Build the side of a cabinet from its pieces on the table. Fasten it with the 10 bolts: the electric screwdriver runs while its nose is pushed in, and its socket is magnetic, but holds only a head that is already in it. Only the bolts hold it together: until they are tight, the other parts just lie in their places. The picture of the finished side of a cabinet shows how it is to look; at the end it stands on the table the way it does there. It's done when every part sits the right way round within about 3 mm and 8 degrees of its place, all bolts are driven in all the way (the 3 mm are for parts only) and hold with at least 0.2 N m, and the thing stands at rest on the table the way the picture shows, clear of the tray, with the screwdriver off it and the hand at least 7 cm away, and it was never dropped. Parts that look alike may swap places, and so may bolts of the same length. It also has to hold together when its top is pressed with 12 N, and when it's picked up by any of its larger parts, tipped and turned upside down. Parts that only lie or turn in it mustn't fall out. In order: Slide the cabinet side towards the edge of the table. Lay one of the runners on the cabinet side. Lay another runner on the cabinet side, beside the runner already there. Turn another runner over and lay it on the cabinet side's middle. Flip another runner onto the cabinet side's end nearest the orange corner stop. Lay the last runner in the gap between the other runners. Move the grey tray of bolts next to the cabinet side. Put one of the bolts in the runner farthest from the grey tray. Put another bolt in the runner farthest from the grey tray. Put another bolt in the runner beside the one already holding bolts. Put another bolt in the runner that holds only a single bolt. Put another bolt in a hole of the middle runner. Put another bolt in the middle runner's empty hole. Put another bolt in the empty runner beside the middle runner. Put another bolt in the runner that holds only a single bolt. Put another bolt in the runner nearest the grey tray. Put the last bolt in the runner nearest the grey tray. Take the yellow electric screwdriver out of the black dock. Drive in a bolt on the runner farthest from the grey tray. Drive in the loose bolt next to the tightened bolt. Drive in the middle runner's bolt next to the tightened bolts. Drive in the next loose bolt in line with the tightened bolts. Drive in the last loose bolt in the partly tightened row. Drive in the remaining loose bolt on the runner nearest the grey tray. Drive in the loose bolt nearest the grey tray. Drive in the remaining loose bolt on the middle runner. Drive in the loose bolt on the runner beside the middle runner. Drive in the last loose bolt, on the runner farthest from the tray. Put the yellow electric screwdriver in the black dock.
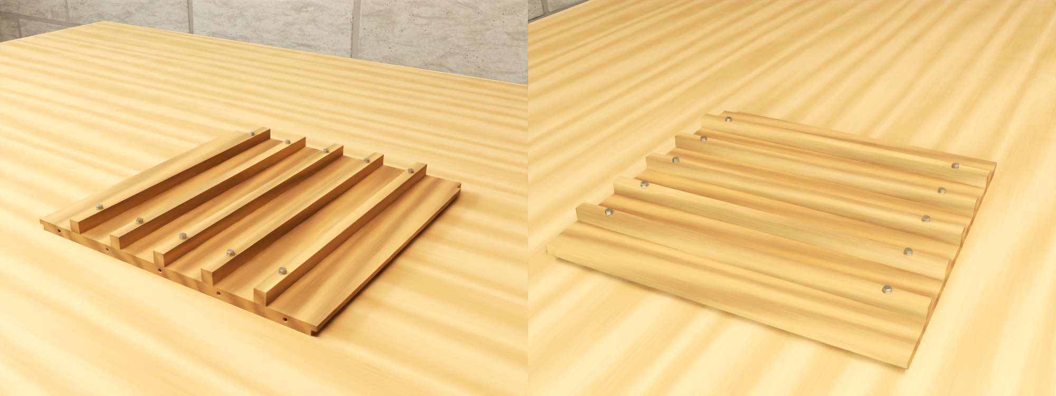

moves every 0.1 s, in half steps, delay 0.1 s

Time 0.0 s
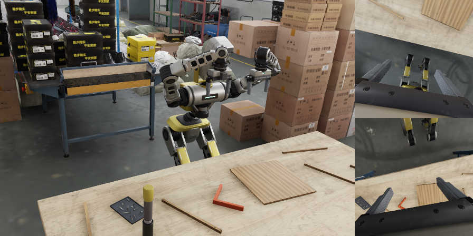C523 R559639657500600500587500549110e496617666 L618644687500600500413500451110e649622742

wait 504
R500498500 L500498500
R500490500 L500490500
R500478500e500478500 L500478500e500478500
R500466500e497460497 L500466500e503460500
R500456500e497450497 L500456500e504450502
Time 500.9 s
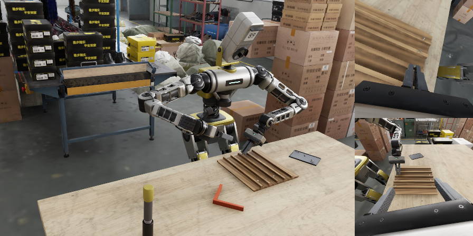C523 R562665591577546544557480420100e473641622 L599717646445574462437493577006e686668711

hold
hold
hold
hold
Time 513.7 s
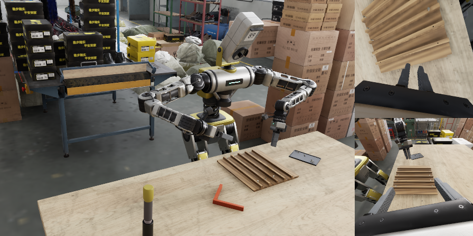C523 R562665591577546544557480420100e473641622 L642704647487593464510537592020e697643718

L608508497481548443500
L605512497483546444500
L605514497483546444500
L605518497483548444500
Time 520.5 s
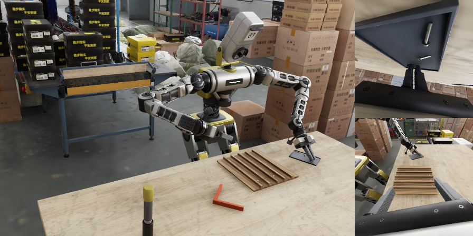C523 R561665591577546544557480420100e473640622 L695722646535566433589500546006e697645738

hold
hold
hold
hold
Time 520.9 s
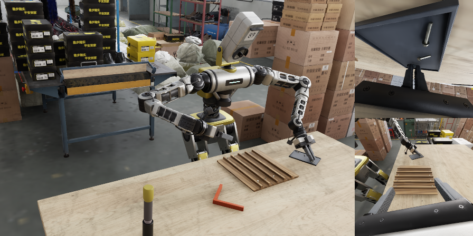C523 R561665591577546544557480420100e473640622 L695722646535566433589500546006e697645738

hold
hold
hold
hold
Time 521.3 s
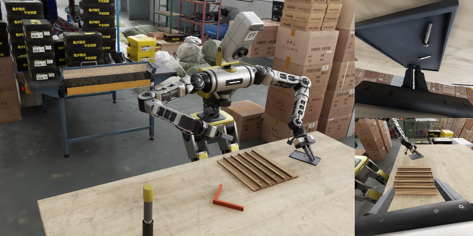C523 R561665591577546544557480420100e473640622 L695722646535566433589500546006e697645738

hold
hold
hold
hold
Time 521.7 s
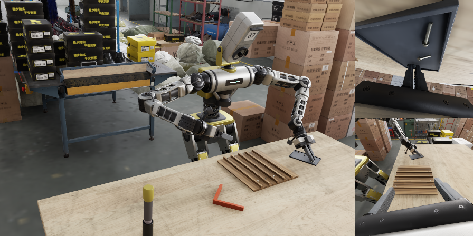C523 R561665591577546544557480420100e473640622 L695722646535566433589500546006e697645738

hold
hold
hold
hold
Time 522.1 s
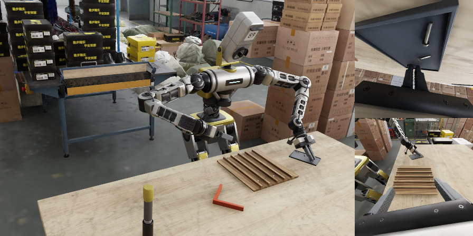C523 R561665591577546544557480420100e473640622 L695722646535566433589500546006e697645738

L500498500
L499488501
L492470494501494507500
L483458486503486514500
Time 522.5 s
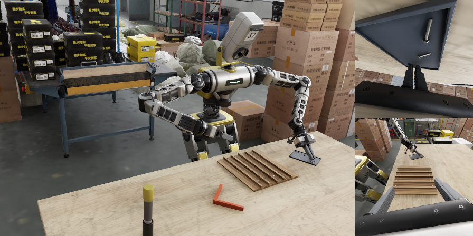C523 R562665591577546544557480420100e473640622 L694719645534567434588502548006e697643738

L468460472507476527500
L448466461509464541500
L435470452512456550500
L429474446513452554500e501492408
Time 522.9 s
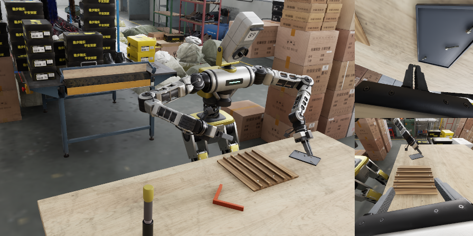C523 R562665591577546544557480420100e473640622 L686712639530577444574518565006e698642732

L428478445514450555500
L429482446513448557500
L429490449514448558500
L429496449514450558500
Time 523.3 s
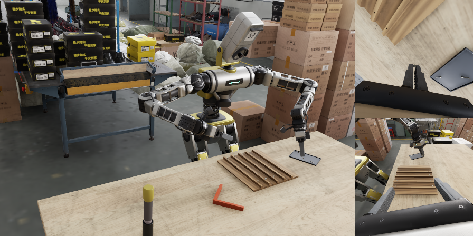C523 R562665591577546544557480420100e473641622 L671707627512592462531533589006e697641713

L430498445513450557500
L432496441510450557500
L432502441510450557500
L430510442513450557500e470530454
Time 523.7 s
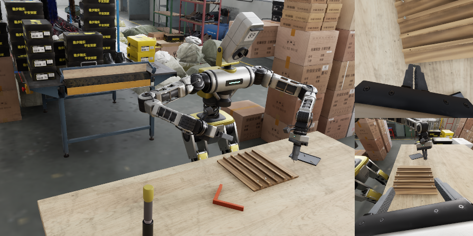C523 R562665591577546544557480420100e473641622 L655706614484594470481527595006e691645699

L435516446513452554500
L443518449510454548500
L457522464506464538500
L471524478505478526500
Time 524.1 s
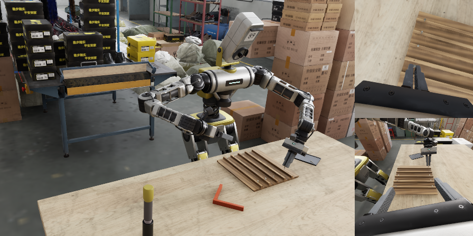C523 R562665591577546544557480420100e473641622 L642710603459586469443503582006e684653689

L485522490501488513500
L494518497
L500508500500500500500
hold
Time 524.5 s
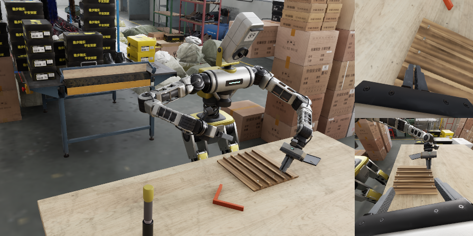C523 R562665591577546544557480420100e473641622 L639714601454582466437497577006e682658689

L500500500
hold
hold
hold
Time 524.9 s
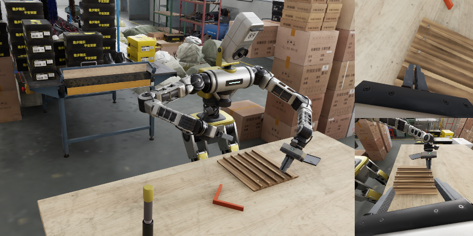C523 R562665591577546544557480420100e473641622 L639714601454582466437496577006e682658688

hold
hold
hold
hold
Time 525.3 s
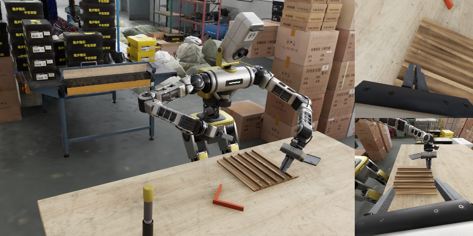C523 R562665591577546544557480420100e473641622 L639714601454582466437496578006e681658688

hold
hold
hold
hold
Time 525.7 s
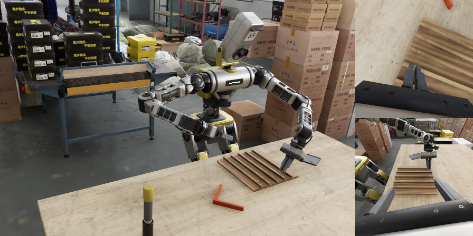C523 R562665591577546544557480420100e473641622 L639714601454582466437496578006e682658688

hold
hold
hold
hold
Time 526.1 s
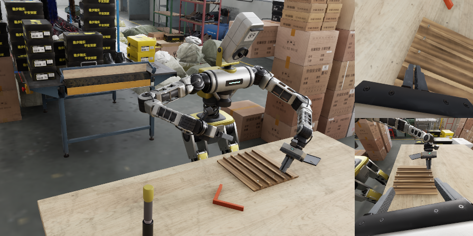C523 R562665591577546544557480420100e473641622 L639714601454582466437496578006e682658688

hold
hold
hold
hold
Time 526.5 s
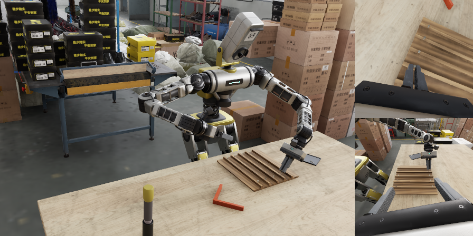C523 R562665591577546544557480420100e473641622 L639714601454582466437496577006e682658688

hold
hold
hold
hold
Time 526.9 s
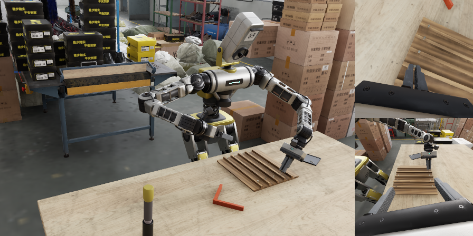C523 R562665591577546544557480420100e473641622 L639714601454582466437496577006e682658688

hold
hold
hold
hold
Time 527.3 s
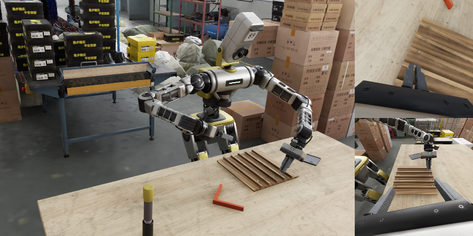C523 R562665591577546544557480420100e473641622 L639714601454582466437496577006e682658688

hold
hold
hold
hold
